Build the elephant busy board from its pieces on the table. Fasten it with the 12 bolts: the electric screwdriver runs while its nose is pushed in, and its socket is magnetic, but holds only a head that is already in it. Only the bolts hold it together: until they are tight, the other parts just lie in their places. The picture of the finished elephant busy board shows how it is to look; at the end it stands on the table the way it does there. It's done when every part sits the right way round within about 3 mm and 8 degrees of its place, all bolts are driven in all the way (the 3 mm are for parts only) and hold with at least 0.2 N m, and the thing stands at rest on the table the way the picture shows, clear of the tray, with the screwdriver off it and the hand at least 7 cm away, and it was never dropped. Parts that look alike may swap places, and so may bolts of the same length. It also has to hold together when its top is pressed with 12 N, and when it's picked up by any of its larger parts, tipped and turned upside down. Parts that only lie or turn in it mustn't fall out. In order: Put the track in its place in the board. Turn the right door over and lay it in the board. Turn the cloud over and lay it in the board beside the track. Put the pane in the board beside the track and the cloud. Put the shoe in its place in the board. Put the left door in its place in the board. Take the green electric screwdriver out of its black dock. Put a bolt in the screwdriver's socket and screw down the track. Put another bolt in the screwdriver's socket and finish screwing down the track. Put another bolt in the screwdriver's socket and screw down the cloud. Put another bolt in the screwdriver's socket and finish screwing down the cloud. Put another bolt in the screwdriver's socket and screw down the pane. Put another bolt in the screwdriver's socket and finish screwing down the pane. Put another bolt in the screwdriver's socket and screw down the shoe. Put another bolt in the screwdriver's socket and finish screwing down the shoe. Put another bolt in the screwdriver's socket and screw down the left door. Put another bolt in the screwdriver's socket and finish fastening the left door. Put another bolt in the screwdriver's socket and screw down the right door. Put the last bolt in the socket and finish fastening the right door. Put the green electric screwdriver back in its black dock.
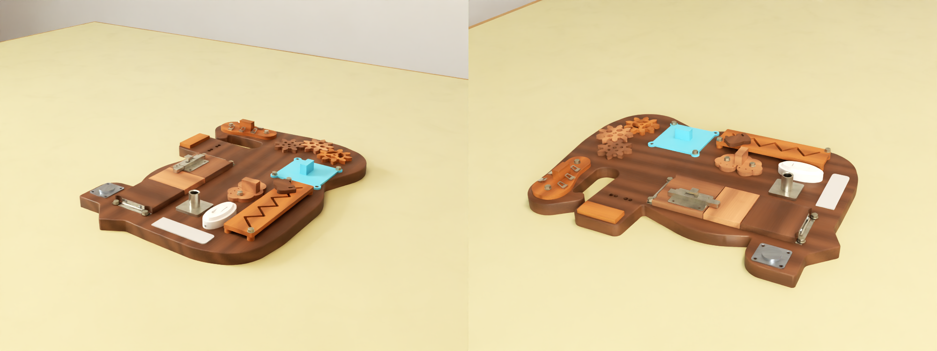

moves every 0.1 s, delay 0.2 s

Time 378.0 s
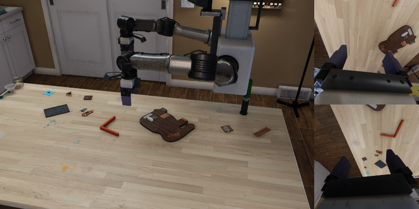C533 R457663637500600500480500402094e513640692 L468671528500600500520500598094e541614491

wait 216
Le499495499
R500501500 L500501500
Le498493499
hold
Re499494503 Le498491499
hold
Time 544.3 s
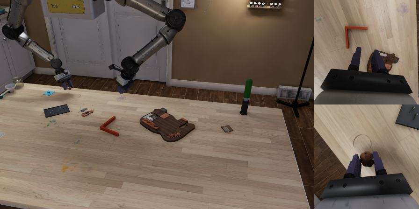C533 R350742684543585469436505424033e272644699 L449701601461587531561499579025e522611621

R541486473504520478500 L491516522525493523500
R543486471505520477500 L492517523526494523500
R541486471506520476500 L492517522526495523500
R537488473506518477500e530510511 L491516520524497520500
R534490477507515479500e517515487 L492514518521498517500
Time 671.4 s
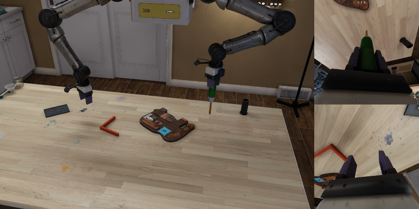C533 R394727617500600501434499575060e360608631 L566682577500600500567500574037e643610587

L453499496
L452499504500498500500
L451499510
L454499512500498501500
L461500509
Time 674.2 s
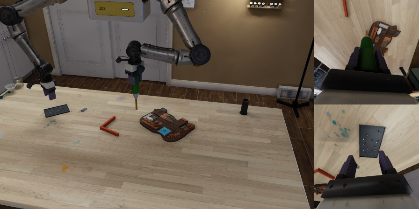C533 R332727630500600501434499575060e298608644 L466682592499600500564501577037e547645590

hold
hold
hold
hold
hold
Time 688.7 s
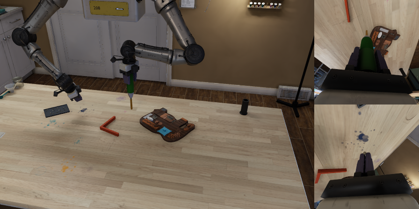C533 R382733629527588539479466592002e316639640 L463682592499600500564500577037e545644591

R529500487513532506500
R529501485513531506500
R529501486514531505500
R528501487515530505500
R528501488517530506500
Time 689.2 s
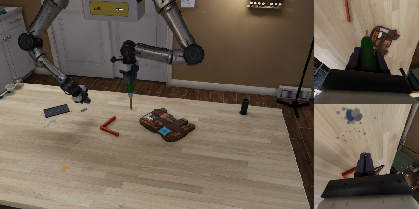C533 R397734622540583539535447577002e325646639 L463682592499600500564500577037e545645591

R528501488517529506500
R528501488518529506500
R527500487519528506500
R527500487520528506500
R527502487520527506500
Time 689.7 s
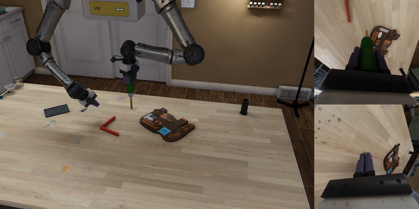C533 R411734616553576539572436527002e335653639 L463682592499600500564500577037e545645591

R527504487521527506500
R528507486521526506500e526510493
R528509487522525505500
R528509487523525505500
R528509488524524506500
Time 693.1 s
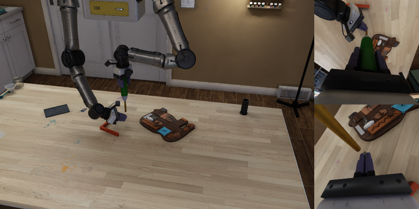C533 R452746598580549534531515406002e382663627 L453691598499600500564501577037e535651594

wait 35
L502501500
L503503499
L502506499
L501507499
L500507500
L500505500
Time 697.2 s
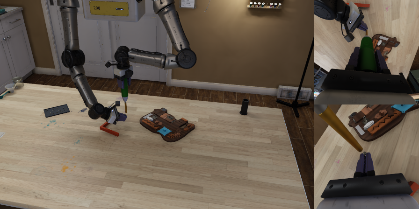C533 R452746598580549534531515406002e382663627 L454693598499600500564500577037e536651595

L500504499
L500504498
hold
L500501499
L500500498
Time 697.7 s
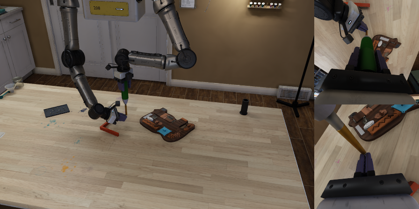C533 R452746598580550534531515406002e382663627 L454696598499600500564501577037e536651595

L501500497
L500499497
L500499497499497500500
L500500498499482500500
L500500499499466500500
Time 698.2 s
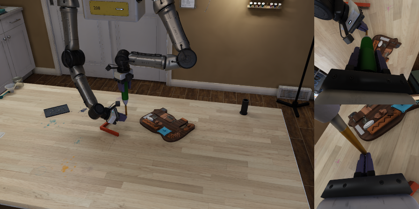C533 R452746598580550534531515406002e382663627 L454696597499600501564500577037e536651595

L500499501498459500500
L500499501499458500500
L499499500498457500500
L500499499499457500500
L500499500498457500500
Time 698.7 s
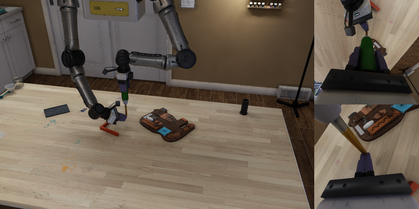C533 R452746598580550534531515406000e381663627 L454697597499600501505499600036e535656608

L500499499499457500500
L500499499498457499500
L500500499498461500500
L500500499498475500500
hold
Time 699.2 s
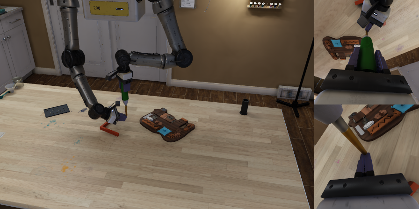C533 R452746598580550534531515406000e382663626 L454697597500600501433499574037e531661625

L500499499
hold
R500499501 L501499499498500500500
L500499498
hold
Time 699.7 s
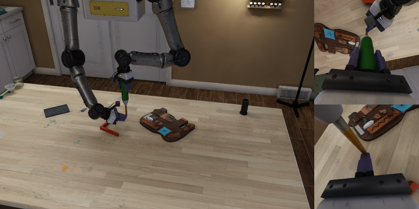C533 R452746598580550534531515406000e382663627 L455697597500600501423500564037e530661627

hold
hold
hold
hold
hold
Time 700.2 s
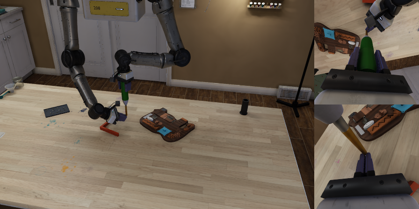C533 R452746598580550534531515406002e381663627 L454697597499600501423499563037e530661627

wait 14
R500501500500500500514
R500501500500500500508
R500500500
hold
hold
hold
R500500500
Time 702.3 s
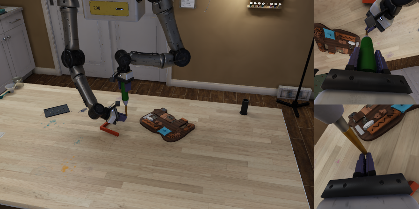C533 R452746598580550534531515406009e381663627 L454697597500600500423500563037e530661627

L500496500
L500494500
L500491500
L500488500
L501488500
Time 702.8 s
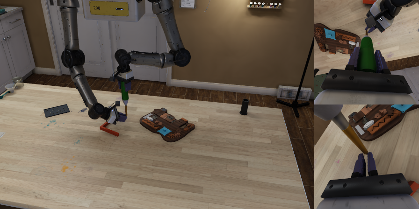C533 R452746598580550534531515406009e381663627 L455695597500600500423500564037e530661627

L501490500
L501494500
hold
hold
hold
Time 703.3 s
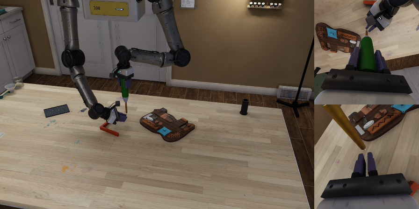C533 R452746598580550534531515406009e381663627 L455691597500600499423500564037e530661626

hold
hold
hold
hold
hold
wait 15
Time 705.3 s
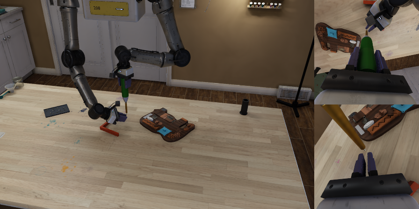C533 R452746598580550534531515406009e381663627 L455691597500600499423500564037e530661626

hold
hold
hold
hold
hold
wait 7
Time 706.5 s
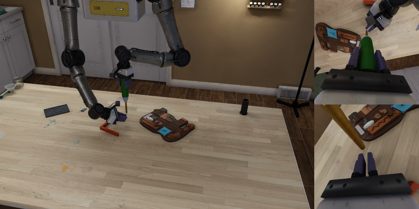C533 R452746598580550534531515406009e381663627 L455691597500600499423500564037e530661626

hold
hold
hold
hold
hold
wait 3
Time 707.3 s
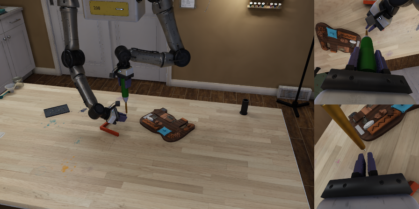C533 R452746598580550534531515406009e381663627 L455691597500600499423500564037e530661626

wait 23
L501499500
R496498499 L505500501
R492496498499499500500 L511502503
R486495498495496499500 L521505505
R482494499491493498517 L530508506
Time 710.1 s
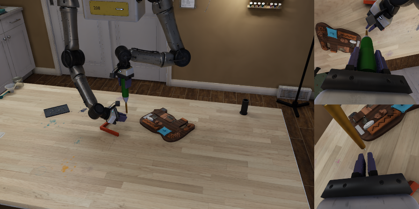C533 R451745598580550534531515406009e379663627 L456692597500600499423500564037e532661627

R477495503485489497500e471499505 L536512506
R474496507480485497500 L537515505
R473498511476482496500 L532515504
R474500514474479495500 L524513503499500500500
R472501515474477494500 L514510502
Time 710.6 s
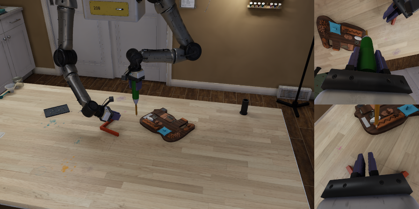C533 R439743599575556536549490413021e365663631 L473698600499600499423500564037e550651632

R471500515474477494500 L507507501
R471500514475476494500 L502503500
R472500515476475494500
R472500514476474494500
R471500515477474494500
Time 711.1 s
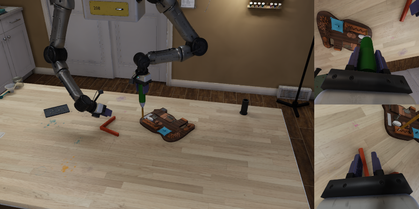C533 R425743607566565537574450455026e351660636 L478703601499600499423500564037e554649633

R472500515478474494500e475490505
R473500515479473494500
R473500515479472494500
R473500516480471494500
R473500516481471494500
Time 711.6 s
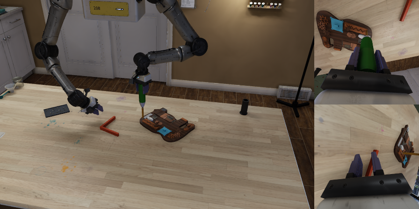C533 R410743614556574538574435517026e338655640 L478703601499600499423500564037e554649633

R472500514481471494500
R471500513482470493500
R471500513483469493500
R472500514484469494500
R472500515485469494500
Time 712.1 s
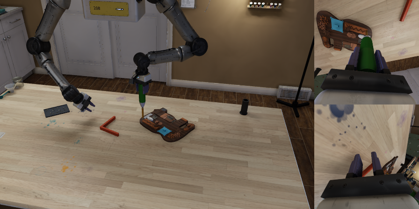C533 R395743622544581538541444572026e328649643 L478703601499600499423500564037e554649633

R473501515486468494500
R474501514487468494500e486487498
R474500514488467494500
R472499513488467494500
R471499515490467494500
